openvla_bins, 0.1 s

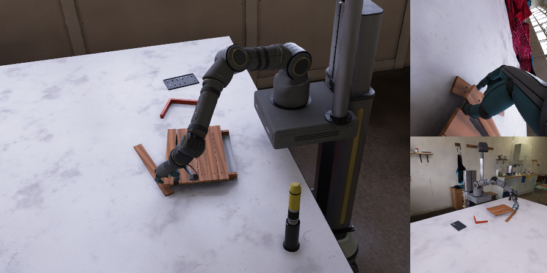R -121 147 1509, 11 51 85, -99 13 5, 22, tips 13 16 104, 13 63 105, 5 36 62. Base. Camera 1802, -6 -80 -59

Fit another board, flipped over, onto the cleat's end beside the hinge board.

128 125 126 128 128 128 68 128 128 128 128 128 128 128 128 128 128 128 128
